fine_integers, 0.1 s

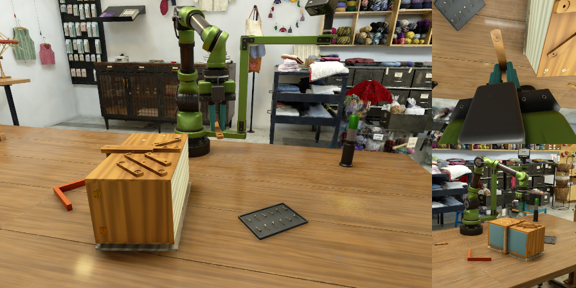R 335 185 211, -3 2 -100, 30 -95 -3, 15. Camera 1021 324 400, -93 -19 -33, -21 98 1
33504,18545,21124,-30778,-4673,327,1504

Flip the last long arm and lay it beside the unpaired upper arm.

34190,17464,23124,-29966,-8247,314,42
